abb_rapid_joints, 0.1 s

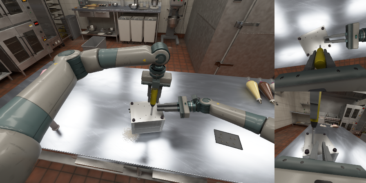R joints 60 42 -88 85 -21 43 -103, 608 -50 181, -1 97 -25, 100 0 -1, 15. L joints 86 15 -83 99 -93 96 83, 569 -7 288, 0 0 -100, 0 -100 0, 33. Torso joints 784. Camera 138 11 754, 71 11 -69, 15 -99 0
T_ROB_R: MoveAbsJ [60.4,42.1,-88.1,84.7,-21.0,42.6,-103.4], vmax, fine, tool0;
T_ROB_R: g_MoveTo 15.3;
T_ROB_L: MoveAbsJ [85.9,15.5,-83.0,98.9,-93.1,96.3,82.9], vmax, fine, tool0;
T_ROB_L: g_MoveTo 32.5;
Set_torso [784.3];

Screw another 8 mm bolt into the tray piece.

T_ROB_R: MoveAbsJ [60.3,42.0,-88.1,84.6,-21.0,42.6,-103.5], vmax, fine, tool0;
T_ROB_L: MoveAbsJ [85.4,15.4,-83.4,98.8,-93.8,95.9,82.9], vmax, fine, tool0;
T_ROB_L: g_MoveTo 22.5;
